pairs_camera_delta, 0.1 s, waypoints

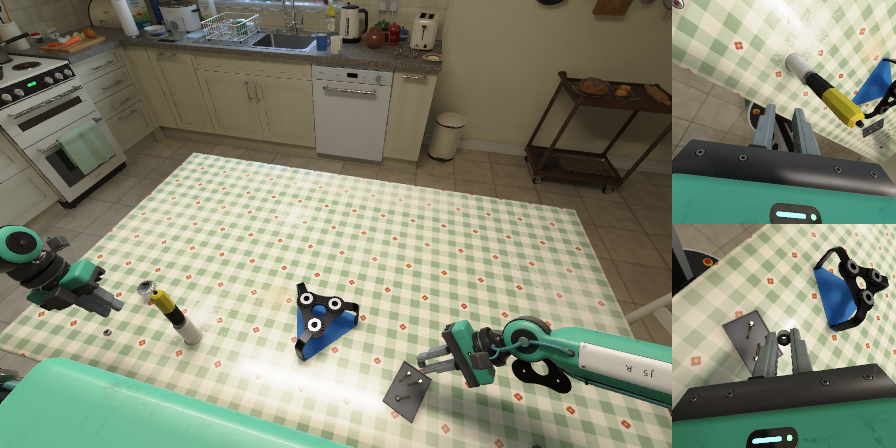R 194 299 626, -71 47 53, -43 -88 19, 15. L -490 182 630, 35 66 66, 91 -42 -5, 21. Head 14 46. Camera 800, 0 -69 -72

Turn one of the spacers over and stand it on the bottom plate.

R: position x=-53 y=-90 z=+4 rotation rx=-1.6 ry=-16.3 rz=+18.7 grip=-15 | L: position x=+81 y=-53 z=-36 rotation rx=-4.1 ry=+3.6 rz=-13.0 | head pan=-0.2 tilt=+0.4
